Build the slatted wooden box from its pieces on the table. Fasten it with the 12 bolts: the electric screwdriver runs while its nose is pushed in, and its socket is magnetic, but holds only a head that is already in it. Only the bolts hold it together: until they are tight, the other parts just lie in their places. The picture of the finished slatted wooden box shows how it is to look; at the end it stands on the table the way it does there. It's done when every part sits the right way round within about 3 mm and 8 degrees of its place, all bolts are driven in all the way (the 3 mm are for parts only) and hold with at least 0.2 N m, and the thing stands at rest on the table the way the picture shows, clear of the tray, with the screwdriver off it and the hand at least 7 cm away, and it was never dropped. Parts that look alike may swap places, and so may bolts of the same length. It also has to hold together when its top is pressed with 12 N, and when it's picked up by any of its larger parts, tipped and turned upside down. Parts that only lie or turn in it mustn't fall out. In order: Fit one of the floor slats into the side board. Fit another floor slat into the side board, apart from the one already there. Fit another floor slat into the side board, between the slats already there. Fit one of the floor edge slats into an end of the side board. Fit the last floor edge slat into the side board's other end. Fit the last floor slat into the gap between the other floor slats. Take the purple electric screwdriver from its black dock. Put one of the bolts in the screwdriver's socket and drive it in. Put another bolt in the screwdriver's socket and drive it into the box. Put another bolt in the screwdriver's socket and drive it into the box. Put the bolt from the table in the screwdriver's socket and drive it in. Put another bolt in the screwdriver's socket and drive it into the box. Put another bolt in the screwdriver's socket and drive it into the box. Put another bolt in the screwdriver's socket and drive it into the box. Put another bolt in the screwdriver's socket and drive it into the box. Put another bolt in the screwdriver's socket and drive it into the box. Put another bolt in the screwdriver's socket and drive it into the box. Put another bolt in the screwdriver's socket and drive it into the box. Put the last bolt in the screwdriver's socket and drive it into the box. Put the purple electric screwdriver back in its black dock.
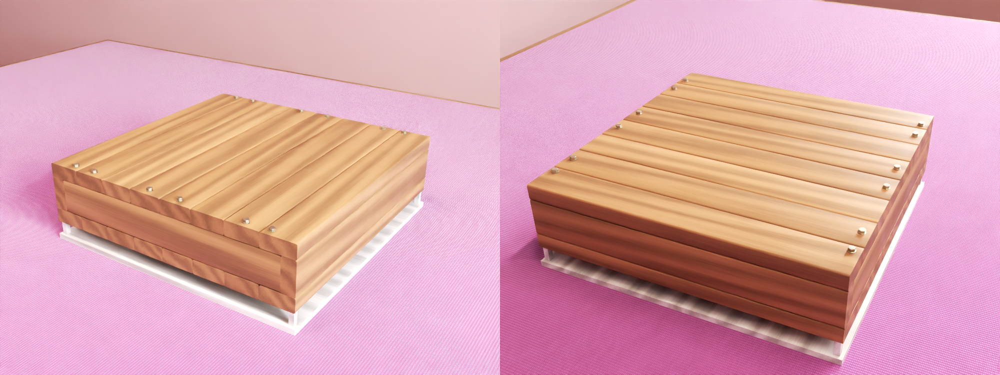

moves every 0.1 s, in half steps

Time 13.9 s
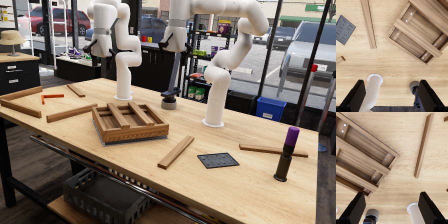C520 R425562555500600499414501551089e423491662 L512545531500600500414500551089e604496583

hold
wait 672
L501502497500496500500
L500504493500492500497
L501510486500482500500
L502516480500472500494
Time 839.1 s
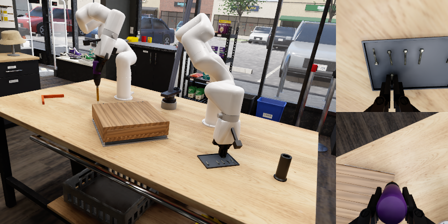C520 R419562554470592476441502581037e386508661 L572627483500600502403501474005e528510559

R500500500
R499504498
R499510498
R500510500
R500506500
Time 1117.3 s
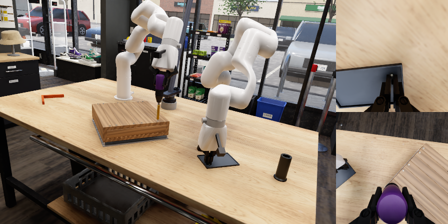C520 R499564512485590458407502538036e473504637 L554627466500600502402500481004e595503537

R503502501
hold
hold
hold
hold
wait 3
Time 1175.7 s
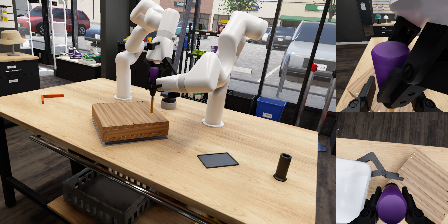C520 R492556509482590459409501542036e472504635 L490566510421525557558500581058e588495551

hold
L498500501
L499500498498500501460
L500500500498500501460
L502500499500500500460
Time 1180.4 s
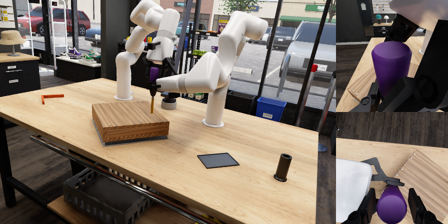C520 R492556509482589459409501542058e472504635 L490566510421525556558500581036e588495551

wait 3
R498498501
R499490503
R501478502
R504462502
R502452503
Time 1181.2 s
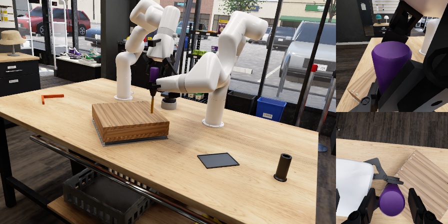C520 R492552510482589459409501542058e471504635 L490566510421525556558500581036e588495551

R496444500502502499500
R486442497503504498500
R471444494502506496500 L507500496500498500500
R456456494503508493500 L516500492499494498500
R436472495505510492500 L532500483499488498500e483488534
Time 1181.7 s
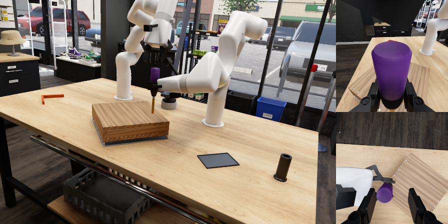C520 R487538509483591461411502545058e468503632 L492566509420525555557500583036e587494553

R420488499506512491500 L542500477498484497500e472486543
R417502510506514491500e475484508 L560502471500480496500e499490540
R419510521506514491500 L566500474500478496500
R423514531506512491500 L577500469500474496500
R411518542506514491500 L585498462499470494500
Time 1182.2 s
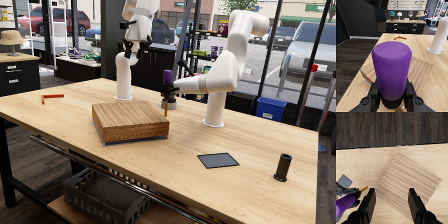C520 R467538512486594468417506555058e459498635 L507567502413529539541499591036e593493563

R411524554506514491500 L591498457499466494500e577516554
R421530562506514491500 L592498458499466494500
R419538563509516492500 L593500457498466497500e543516558
R415540561509516492500 L592500456498466497500
R423540561509514492500e360504531 L588502460500466496500
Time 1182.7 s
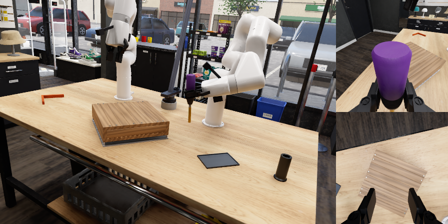C520 R444546527490597476426508567058e432491647 L531567491406533511511500599036e608497577

R423534566508514493500 L591502457500464496500
R425532569508514493500 L592504458499466498500e505508539
R424528572508514493500 L595504456497466499500
R424528572510516494500 L595504456499466498500
R427528572510516494500 L599500454500464500500e497504523
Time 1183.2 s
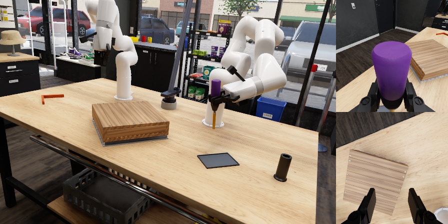C520 R424555545493598483436509576058e406496659 L555568480408535481480501598036e610499587

R429528576510516494500 L594496455498466501500
R423528582509516495500e455532565 L597498452498464501500
R427528584509514495500 L593498457498466501500
R427528584510514494500 L593496457497464502500e498500508
R433526585511514495500 L596494458497464502500
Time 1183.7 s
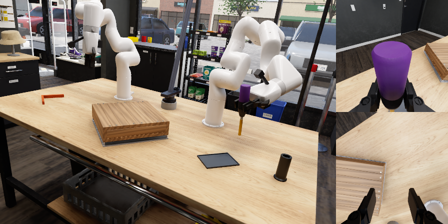C520 R407561564497599490446507584058e395504677 L577568469417533456453501588036e610500590

R439524581511514495500 L592496458497466502500
R448518576510514497500 L595498456498464504500
R457512564508512498500e498526546 L594500454496464505500
R473508547506508499500 L594502454496466505500
R481506530 L591502457496468505500
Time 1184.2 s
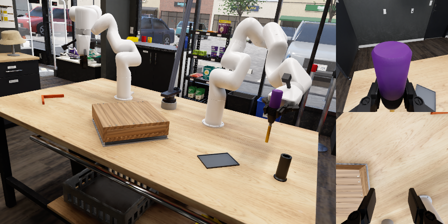C520 R393566583499600497456502590058e394511691 L602568458434529431428501570036e614501588

R490502515502502499500 L579502464498472504500e510502482
R496500505502502499500 L562502471497476502500e503498482
L545500477497482502500
L533500485498488501500
R500500500 L515496491498494501500
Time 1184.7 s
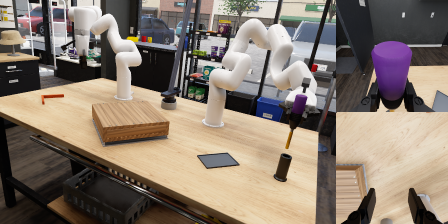C520 R391567586500600499458501591058e394512692 L620569450450525417415500552036e617503585

L504496495
L502498499500498500500
hold
hold
hold
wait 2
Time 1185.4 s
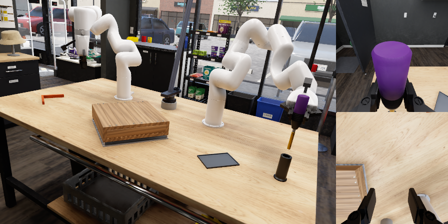C520 R392567586500600499458501591058e394512692 L621568450451525417414500551036e617503585

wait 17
L500502500
L500506500
L501514502
L501522502
L501534502
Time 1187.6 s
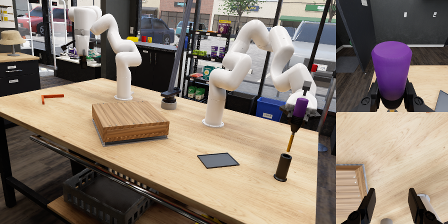C520 R391567586500600499458501591058e394512692 L621572450451525417414501551036e618504584

L498542501
L502550503
L502554503
L499554503
L498552501
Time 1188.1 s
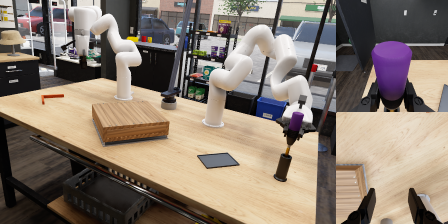C520 R391567586500600499458501591058e394512692 L621585450451524417414500551036e626510582

L498546501
L500540500
L500532500
L500524500
L500516500
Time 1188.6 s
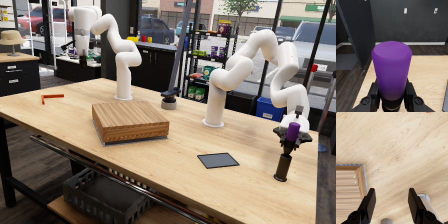C520 R392567586500600499458501591058e394512692 L621594450451524417414500551036e632515579

L501512502
L502508499
L501506497
hold
hold
hold
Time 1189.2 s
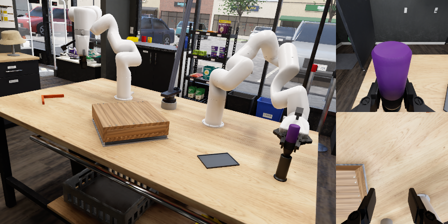C520 R391567586500600499458501591058e394512692 L621596450451525417414500551036e633516579

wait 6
L501502502
L501498502
L501494502
L500492500
hold
hold
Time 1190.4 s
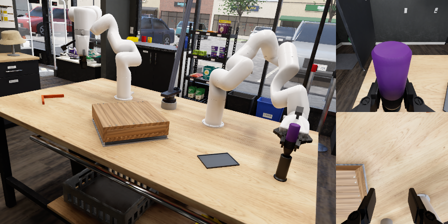C520 R392567586500600499458501591058e394512692 L621595450451525417414500551036e633515579

L500496500
hold
hold
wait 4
L500500500
L500502500
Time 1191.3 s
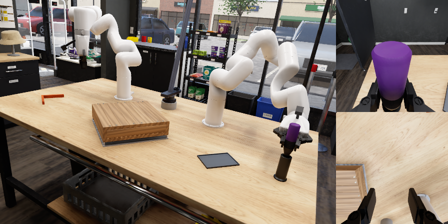C520 R392567586500600499458501591058e394512692 L621595450451525417414500551036e632515579

L500504500
L500504500
L500504500
L501504502
L501504502
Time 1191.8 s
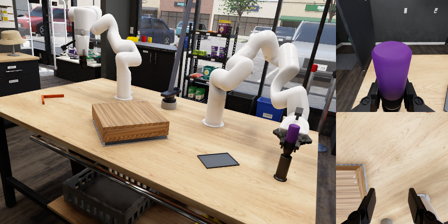C520 R392567586500600499458501591058e394512692 L621596450451524416414501551036e633516579

L501504502
L501506502
hold
L501506502
L502506503
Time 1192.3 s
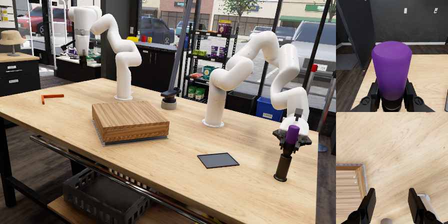C520 R392567586500600499458501591058e394512692 L621597450451524417414501551036e634517578

L502506503
L502506503
L502508503
hold
L503508505
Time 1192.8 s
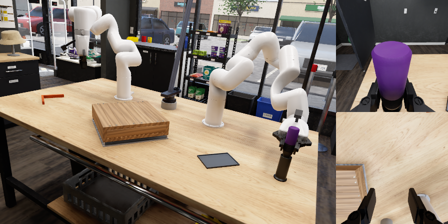C520 R392567586500600499458501591058e394512692 L621598449450524416414501551036e635518578

hold
L501506506
hold
L503508505
L502508503
L504508502
L504508502
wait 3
L501506502
hold
L502506503
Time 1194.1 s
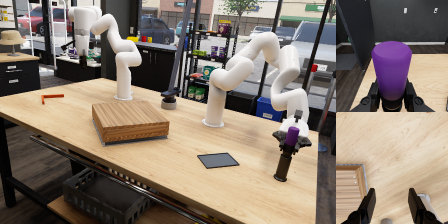C520 R392567586500600499458501591058e394512692 L621598449450524417414501551036e635518577

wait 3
L503506505
L505506504
hold
L504506502
hold
L502506503
L500506504
hold
hold
L500506507
L499506510
L501506509
L502508508
L503508505
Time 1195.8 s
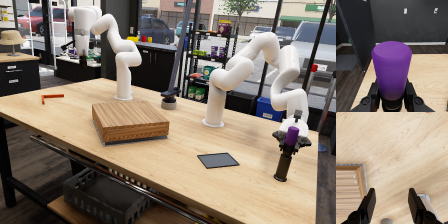C520 R391567586500600499458501591058e394512692 L621598449451523416414501551036e635518578

L502508503
L503508501
L502508499
hold
L502506499
L501506502
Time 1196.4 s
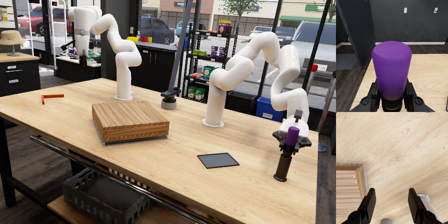C520 R391567586500600499458501591058e394512692 L621598449450524417414500551036e635518577

L501504502
L503504501
L504504500
hold
L506504499
L508504498
L509504495
L509504492
L507504496
L504504500499498498500
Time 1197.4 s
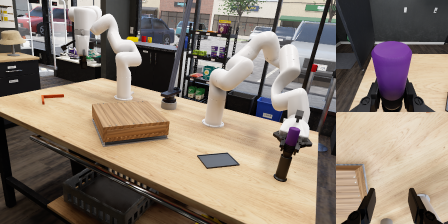C520 R391567586500600499458501591058e394512692 L621598449450525417414499552036e634517577

L505502501
L506502499500498500500
hold
L507500496
L506496491
L506494491
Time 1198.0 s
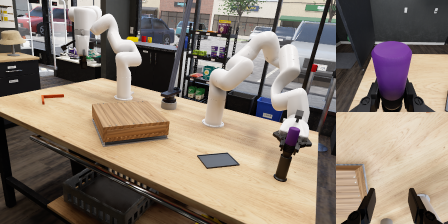C520 R391567586500600499458501591058e394512692 L621598449450525417414499551036e634517577

L505496492
L504498495
L504500495496500498500
L504502495
L504504495
L503504498497500499500
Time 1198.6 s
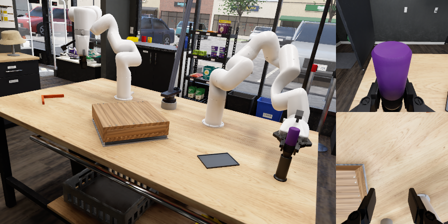C520 R391567586500600499458501591058e394512692 L621598449450525417414499551036e634517577

L503502501
L501502502
L500502504
hold
L500504504
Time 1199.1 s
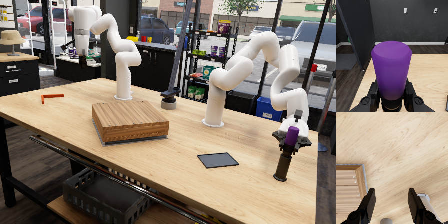C520 R391567586500600499458501591058e394512692 L621598449450524417414500551036e635518577

hold
L500506504
L499506503
L499506503503498501500
hold
L498506504
L495506503
L493506504
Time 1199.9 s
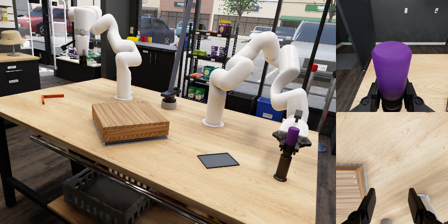C520 R391567586500600499458501591058e394512692 L621598449451524416414500551036e634517577

L492506507
L491506508
L488506507
L489506505
L491508501501502502500
L491510501500502500500
L493508500
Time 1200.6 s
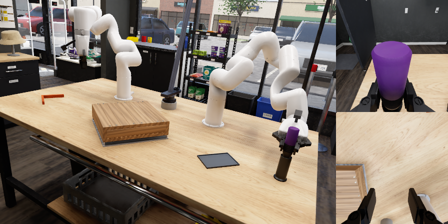C520 R391567586500600499458501591058e394512692 L621598449452524416414501550036e634518577

L495506499
L496502500
hold
L498502501498500501500
L498502501500498500500
L497504502
hold
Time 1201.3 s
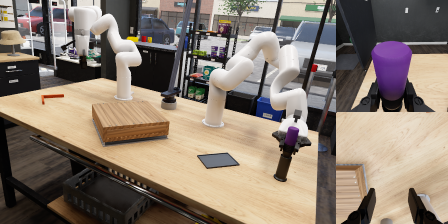C520 R391567586500600499458501591058e394512692 L621598449452524416413502550036e634518578

L499504505
Le233364241
L500504507501500502500
L506498499497494502500
hold
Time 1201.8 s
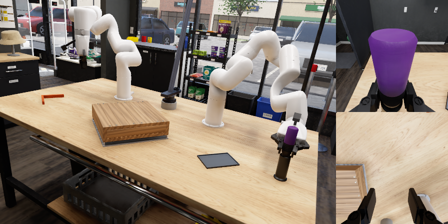C520 R392567586500600499458501591058e394512692 L620601449451525417414499551036e633516574

L504498500
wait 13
L499496503
L499494503
L498490501
L498486501
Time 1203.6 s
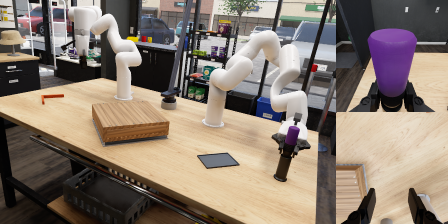C520 R392567586500600499458501591058e394512692 L621601449451525416413499550036e633516574

L498484501
L500486500
L500490500
L500492500500500500520
L501496502
